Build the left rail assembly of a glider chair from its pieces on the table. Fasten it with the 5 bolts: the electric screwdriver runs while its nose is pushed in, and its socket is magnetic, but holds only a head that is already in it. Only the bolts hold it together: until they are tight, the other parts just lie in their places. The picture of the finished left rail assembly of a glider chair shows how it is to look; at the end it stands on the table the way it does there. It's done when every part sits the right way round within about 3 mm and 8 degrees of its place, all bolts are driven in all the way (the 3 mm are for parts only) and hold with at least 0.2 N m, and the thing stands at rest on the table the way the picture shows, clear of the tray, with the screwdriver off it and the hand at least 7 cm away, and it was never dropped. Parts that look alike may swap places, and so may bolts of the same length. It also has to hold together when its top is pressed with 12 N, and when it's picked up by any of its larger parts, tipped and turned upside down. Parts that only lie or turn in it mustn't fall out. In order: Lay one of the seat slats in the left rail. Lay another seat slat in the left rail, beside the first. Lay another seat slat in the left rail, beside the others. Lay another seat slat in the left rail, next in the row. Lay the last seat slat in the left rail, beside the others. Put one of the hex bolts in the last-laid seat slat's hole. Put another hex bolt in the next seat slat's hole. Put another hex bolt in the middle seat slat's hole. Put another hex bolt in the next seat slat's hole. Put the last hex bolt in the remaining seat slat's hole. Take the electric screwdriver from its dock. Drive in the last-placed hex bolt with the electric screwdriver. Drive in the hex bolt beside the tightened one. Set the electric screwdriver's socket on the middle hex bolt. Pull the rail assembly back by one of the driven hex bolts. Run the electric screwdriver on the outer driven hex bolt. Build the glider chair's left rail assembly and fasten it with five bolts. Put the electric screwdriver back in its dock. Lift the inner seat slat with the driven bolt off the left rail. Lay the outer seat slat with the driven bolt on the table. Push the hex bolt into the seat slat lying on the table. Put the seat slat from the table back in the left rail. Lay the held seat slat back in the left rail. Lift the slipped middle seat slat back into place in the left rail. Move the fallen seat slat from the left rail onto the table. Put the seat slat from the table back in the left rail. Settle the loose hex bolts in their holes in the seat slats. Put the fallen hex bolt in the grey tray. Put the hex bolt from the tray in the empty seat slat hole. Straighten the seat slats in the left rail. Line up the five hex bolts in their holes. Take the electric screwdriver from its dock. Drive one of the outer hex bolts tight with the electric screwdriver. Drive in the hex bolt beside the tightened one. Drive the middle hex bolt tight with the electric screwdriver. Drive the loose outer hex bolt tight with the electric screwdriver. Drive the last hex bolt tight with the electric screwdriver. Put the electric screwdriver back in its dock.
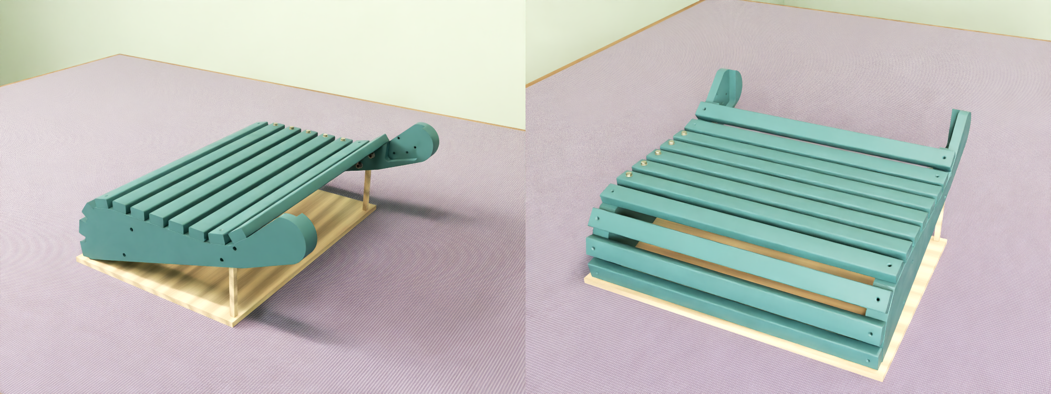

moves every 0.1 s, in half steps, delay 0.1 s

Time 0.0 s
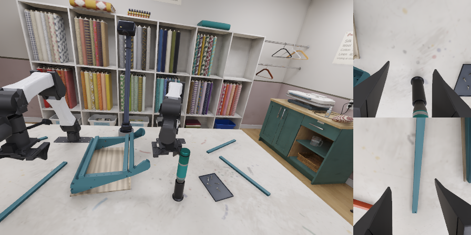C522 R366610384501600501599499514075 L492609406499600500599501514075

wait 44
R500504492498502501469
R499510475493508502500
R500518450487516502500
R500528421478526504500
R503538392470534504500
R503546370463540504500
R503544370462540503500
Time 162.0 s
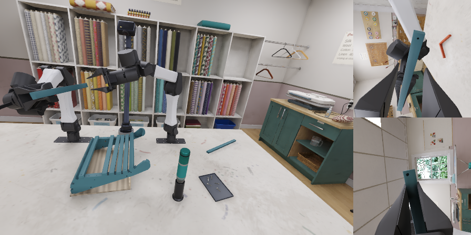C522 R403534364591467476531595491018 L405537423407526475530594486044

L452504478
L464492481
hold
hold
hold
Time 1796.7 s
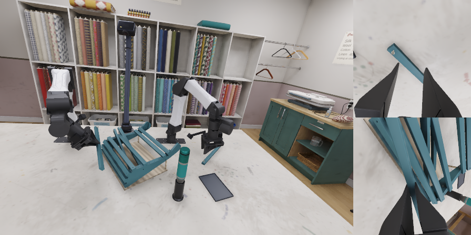C522 R415605414561576522570436530010 L547622445512599509489492599044

L528480496491426487500
L530480496491426487500
L532480499493426488500
L534480499493426488500
L535478500493426488500
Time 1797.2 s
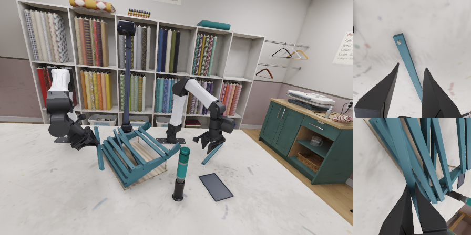C522 R415605414561576522570436530010 L550622444512599511455495589044

L537478501492428485500
L535480502493432488500
L530480503493442488500
L527480502495454488500
hold
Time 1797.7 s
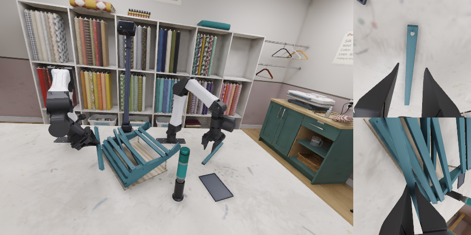C522 R415605414561576522570436530010 L554622445511598513428499570044

hold
hold
hold
L513482500
hold
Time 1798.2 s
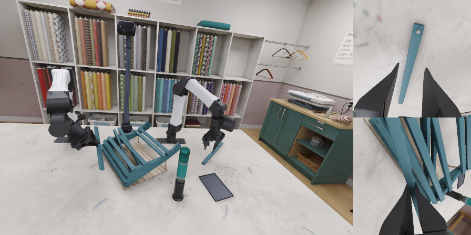C522 R415605414561576522570436530010 L555621445511598514422500562044

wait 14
L510484501
L505506504501496498500
L500534506501496502500
L498558506501498504500
L494582505
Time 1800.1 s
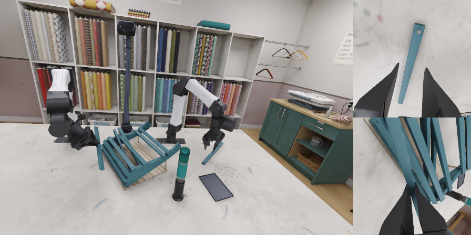C522 R415605414561576522570436530010 L555622445512598514422501562044

L494592505
L498586501
L505566497
L510546493
L510530493
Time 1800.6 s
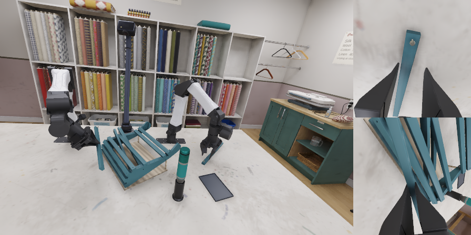C522 R415605414561576522570436530010 L553634446509598516422497562044

L508522494496500499500
hold
hold
L497514503
L494514505501500504460
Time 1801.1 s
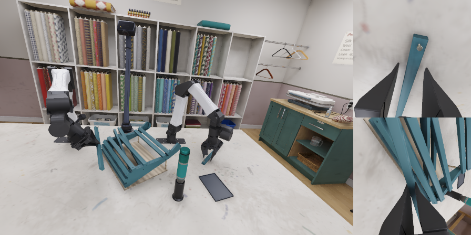C522 R415605414561576522570436530010 L555635445511598514422500562044

L494514505501500504460
L494514505501500504470
hold
hold
hold
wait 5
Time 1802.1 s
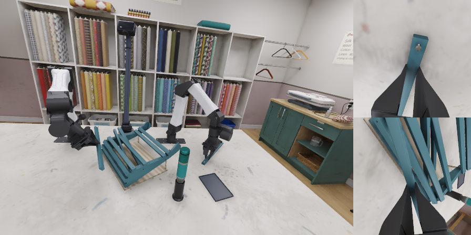C522 R415605414561576522570436530010 L555635445511598514422500562018

hold
hold
hold
hold
hold
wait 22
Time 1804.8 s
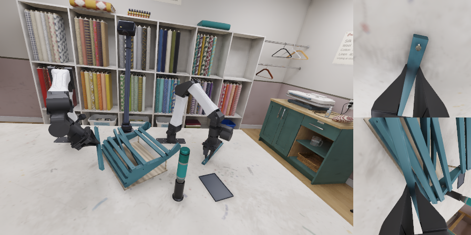C522 R415605414561576522570436530010 L555635445511598513422500562018

hold
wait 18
L494512505
L502492501500500500500
L510468495495500496500
L509444492495500494500
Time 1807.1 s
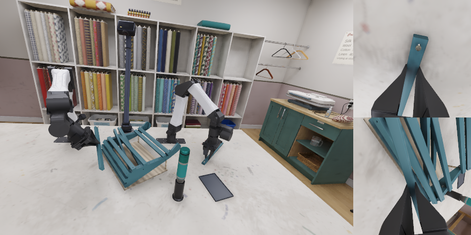C522 R415605414561576522570435530010 L555635445511598513422500562018

L507422490
L502400478495506490500
L496386465494512484500
L472384448495524482500
L448386428495536480500
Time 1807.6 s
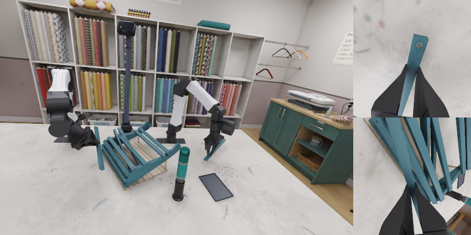C522 R415605414561576522570435530010 L556625442515598511423505564018

L426390418495544480500
L411390411494548479500
L402392417492550479500
L394392427489550480500
L384396441489550480500
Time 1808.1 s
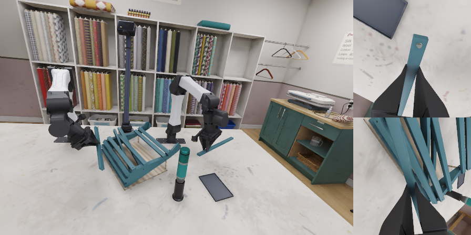C522 R415605414561576522570435530010 L542610426525597500444514582018

L378398454489552482500
L370404466488552484500
L365412477489552486500
L361422490489552488500
L360430502490554491500
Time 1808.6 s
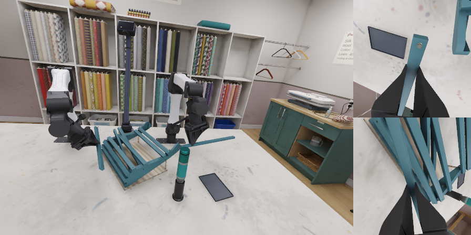C522 R415605414561576522570435530010 L520596417529594485475523594018

L358438514492554493500
L360444523493554494500
L359452533494554498500
L358460544498556501500
L364476558503554503500
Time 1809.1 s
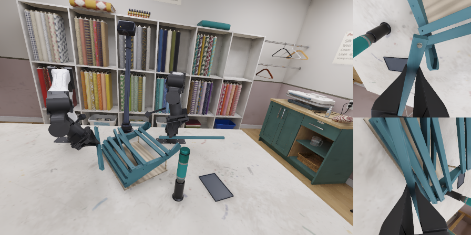C522 R415605414561576522570435530010 L494589418523593473508526596018

L368494574510554501500
L372508581515554500500
L373520585519554499500
L379530592521554498500
L384542595524554497500
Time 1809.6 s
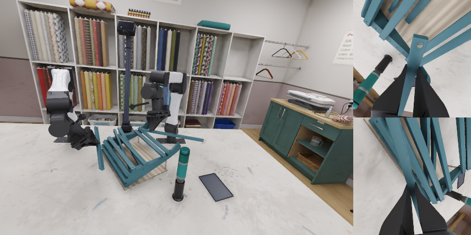C522 R415605414561576522570435530010 L471589428513595472540521589018

L391554601526552495500
L396566605529550494500
L408572613529548494500
L418576616529546492500
L436576604527538493500
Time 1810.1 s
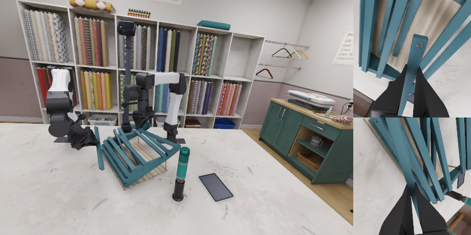C522 R415605414561576522570435530010 L453597445508598481567509574018

L449574587523530494500
L466568559
L477560535
L485548516
L488538505
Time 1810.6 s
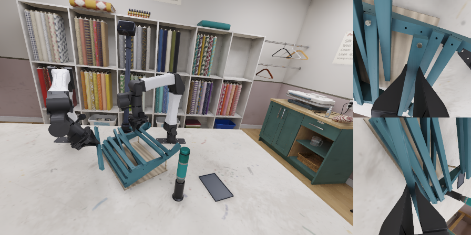C522 R415605414561576521570435530010 L446607458509599490579498562018

L488528499
hold
L492514500499500502500
hold
hold
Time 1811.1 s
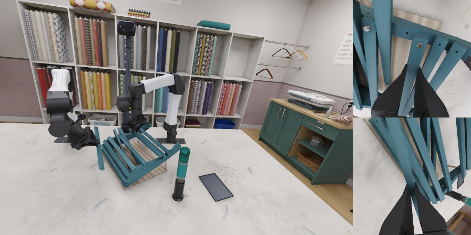C522 R415605414561576521570435530010 L445610458508599490578500562018

hold
hold
hold
hold
hold
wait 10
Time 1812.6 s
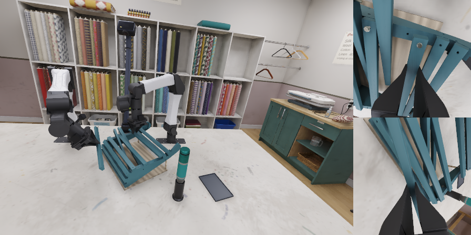C522 R415605414561576521570435530010 L445610458508599490578500562018

hold
hold
hold
hold
hold
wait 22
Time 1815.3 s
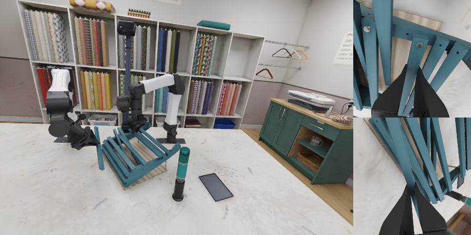C522 R415605414561576521570435530010 L445610458508599490578500562018

hold
hold
hold
hold
hold
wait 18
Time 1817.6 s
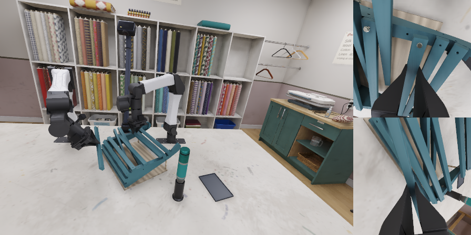C522 R415605414561576521570435530010 L445610458508599490578500562018

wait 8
L500508500
L503508497501502496500
L504510495502502494500
L506512495504504493500
L506514495
hold
hold
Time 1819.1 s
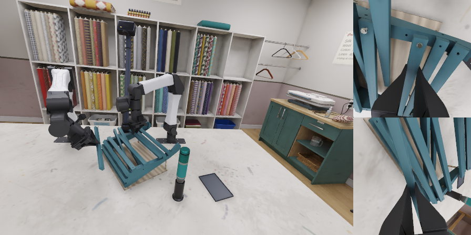C522 R415605414561576521570435530010 L445612458510599491579498562018

hold
hold
hold
hold
hold
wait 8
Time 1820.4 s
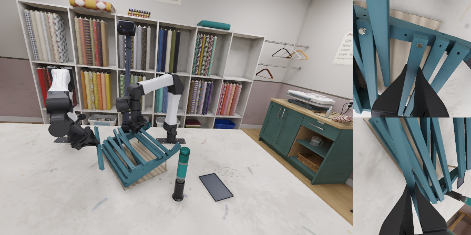C522 R415605414561576521570435530010 L446612458510599491579497561018

hold
hold
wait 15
L501504496501500498509
L501502498
L501498498500500500500
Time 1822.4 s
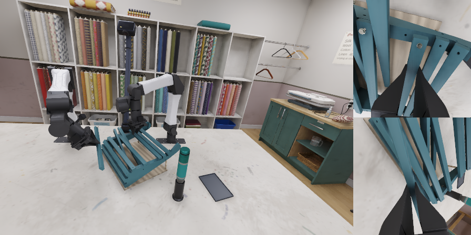C522 R415605414561576521570435530010 L446612458510599491579497561018

L499496498
L499496498500500500509
L501502498501500498500
L501508498504500495500
L501514498504500493500
L501520498505500491500
L501522498507500490500
L501522498
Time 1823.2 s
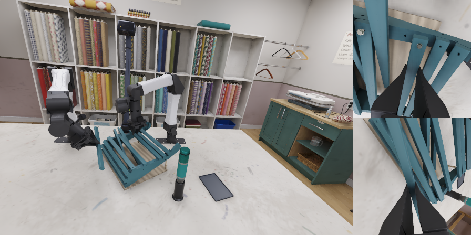C522 R415605414561576521570435530010 L446613458512599492579495561019

L501518498504500493500
hold
hold
L501510498
hold
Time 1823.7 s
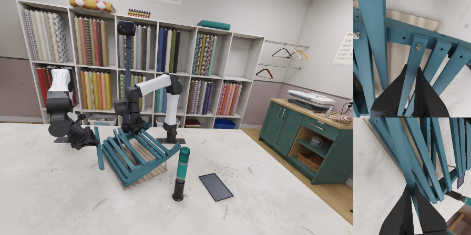C522 R415605414561576521570435530010 L446614458514599494579492561019

hold
hold
hold
hold
hold
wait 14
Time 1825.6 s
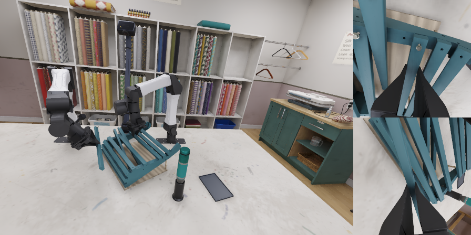C522 R415605414561576521570435530010 L446614458514599494579492561019

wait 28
L499508498
L492500493498498501500
L487492488494496507500
L484490485493496508500
L482490484493494508500
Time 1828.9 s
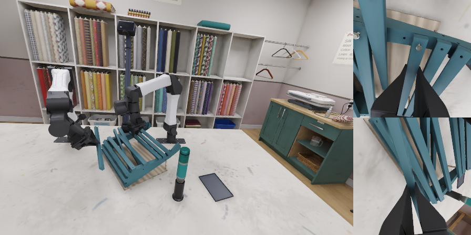C522 R415605414561576521570435530010 L446614458514599494579492561019

L482490484
L482490484
hold
hold
hold
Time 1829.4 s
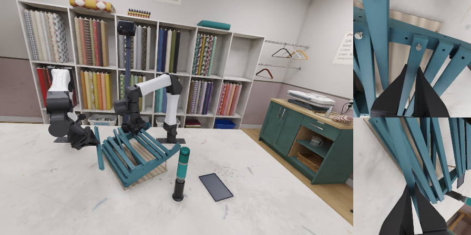C522 R415605414561576521570435530010 L445614458513599493578494562019

hold
hold
hold
hold
hold
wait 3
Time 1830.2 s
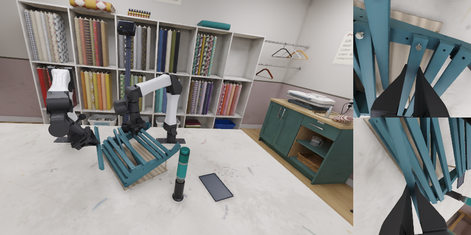C522 R415605414561576521570435530010 L445614457513599493578494562019

hold
hold
hold
hold
hold
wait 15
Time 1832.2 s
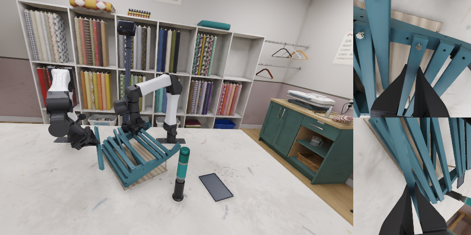C522 R415605414561576521570435530010 L445614457513599493578494562019

hold
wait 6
L490492491496498505515
L495494494498500501505
L501498498500500500500
hold
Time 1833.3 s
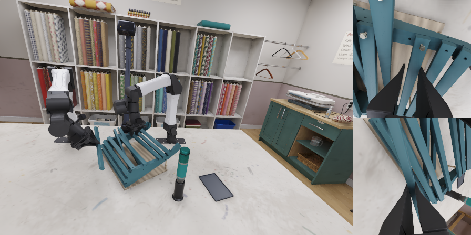C522 R415605414561576521570435530010 L444614457512599493578495562024

L504494501500500500500
L504480501496500507500
L504466501492500512500
L504452501489500517500
L503442503486500521500
L505440504485500523500
